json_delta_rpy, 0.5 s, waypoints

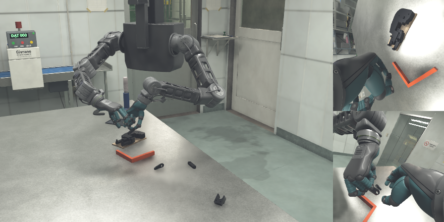R 580 172 171, -12 37 -92, 12 93 35, 31, tips 15 24 124, 24 69 125, 6 70 125, -10 41 66. L 531 197 130, 61 17 -78, 19 92 35, 4, tips 18 -34 106, 18 -60 107, 7 -45 63, -10 -43 55. Base. Camera 1796 1047 700, -84 -45 -30, -47 88 -1

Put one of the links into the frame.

{"right": {"position": {"x": -17.5, "y": 11.6, "z": -20.4}, "rotation": {"roll": 0.6, "pitch": 0.6, "yaw": 2.3}, "thumb": {"thumb_x": -0.2, "thumb_y": 0.0, "thumb_z": -0.2}, "index": {"index_x": 0.0, "index_y": 0.2, "index_z": 0.0}, "middle": {"middle_x": 0.0, "middle_y": 0.2, "middle_z": 0.1}, "ring": {"ring_x": 0.0, "ring_y": 0.0, "ring_z": 0.1}}, "left": {"position": {"x": 0.0, "y": 0.0, "z": 0.2}, "grip": 0.00, "thumb": {"thumb_x": 1.3, "thumb_y": -8.1, "thumb_z": -4.2}, "index": {"index_x": 1.9, "index_y": 8.3, "index_z": -4.0}, "middle": {"middle_x": 0.0, "middle_y": 0.0, "middle_z": -0.1}, "ring": {"ring_x": 0.1, "ring_y": 1.6, "ring_z": 1.2}}, "base": {"forward": -0.3, "left": 0.3, "turn_left": 0.0}}
